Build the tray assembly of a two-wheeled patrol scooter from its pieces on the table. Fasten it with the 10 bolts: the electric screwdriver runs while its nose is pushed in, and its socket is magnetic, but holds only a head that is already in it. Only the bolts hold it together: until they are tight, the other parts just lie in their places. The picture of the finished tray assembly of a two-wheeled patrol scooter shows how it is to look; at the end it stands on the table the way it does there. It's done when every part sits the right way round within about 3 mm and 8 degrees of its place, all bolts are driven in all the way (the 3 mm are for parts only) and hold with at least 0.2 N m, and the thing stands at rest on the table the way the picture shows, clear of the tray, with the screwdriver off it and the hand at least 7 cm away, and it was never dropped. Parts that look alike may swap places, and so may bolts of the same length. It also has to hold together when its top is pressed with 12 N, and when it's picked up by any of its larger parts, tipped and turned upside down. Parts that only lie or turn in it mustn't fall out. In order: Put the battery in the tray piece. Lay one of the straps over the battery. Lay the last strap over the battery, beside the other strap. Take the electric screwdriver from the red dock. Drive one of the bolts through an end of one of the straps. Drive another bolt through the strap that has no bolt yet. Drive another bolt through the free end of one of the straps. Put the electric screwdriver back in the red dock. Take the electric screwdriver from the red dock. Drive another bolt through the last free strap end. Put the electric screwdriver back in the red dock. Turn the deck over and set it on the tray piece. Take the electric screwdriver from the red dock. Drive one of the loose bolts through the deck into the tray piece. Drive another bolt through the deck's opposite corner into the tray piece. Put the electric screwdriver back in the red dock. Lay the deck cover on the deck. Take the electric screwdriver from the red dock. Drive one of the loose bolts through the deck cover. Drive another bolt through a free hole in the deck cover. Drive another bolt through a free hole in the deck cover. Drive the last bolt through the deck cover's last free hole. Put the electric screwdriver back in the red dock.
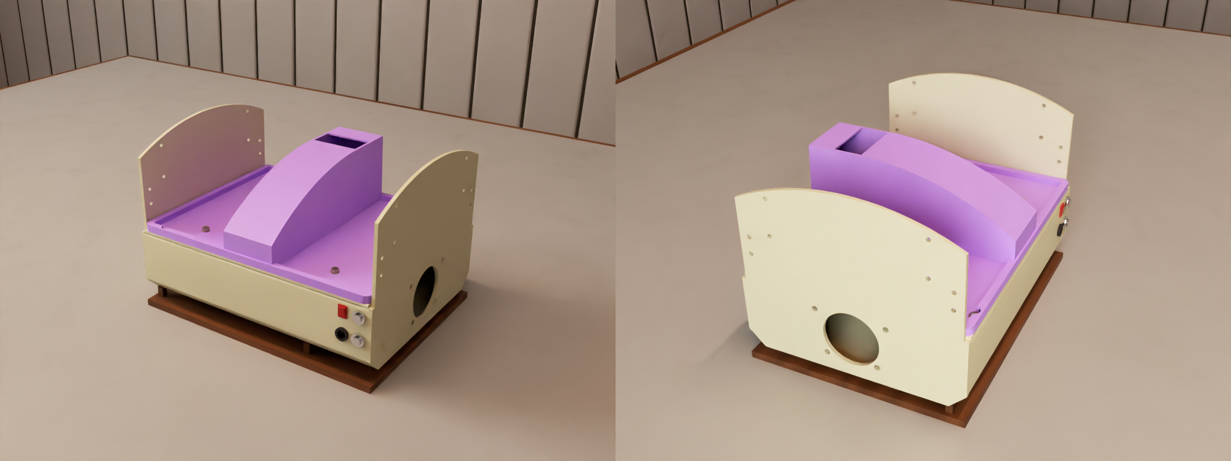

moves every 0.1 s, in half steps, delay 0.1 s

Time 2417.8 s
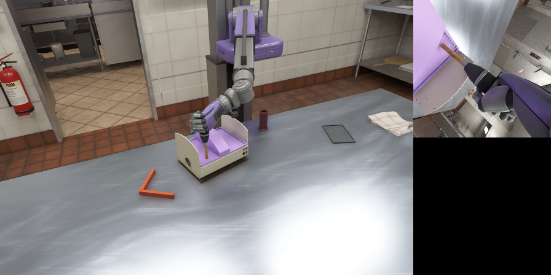C532 R479617468405522520485525404000t537565602i519531576m505529574r492526568l481529564e533591507

Rm501500498
hold
R498504501
Ri500499478m500500498
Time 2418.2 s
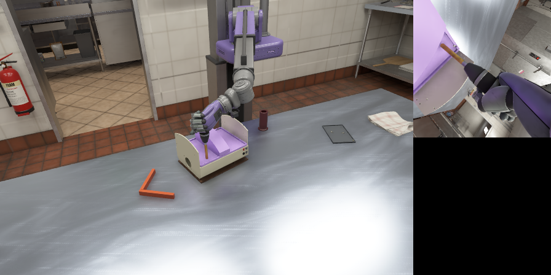C532 R479617468404522520486525404000t537565601i519531576m506529574r492526568l481529564e533592508

Rl503501499
R501504502l504501499
Rl503501499
hold
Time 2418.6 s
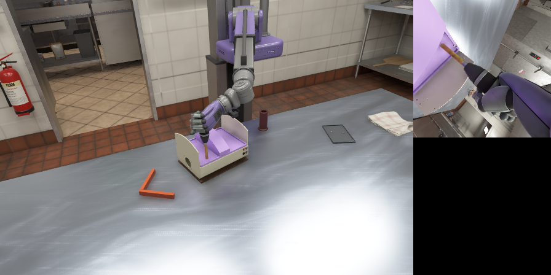C532 R479618468405522520485525404000t537565601i519531576m506529574r492526568l481529565e533592508

Rl504501498
hold
hold
Rl503501498
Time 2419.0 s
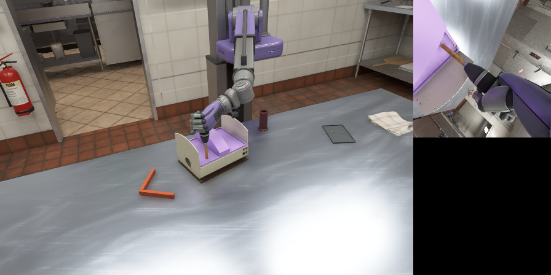C532 R479618468405522520485525404000t537565601i519531576m506529574r492526568l481529564e533592508

Rl504501498
Rm499500498l503501498
Rt497508495l504501498
Rl503501498
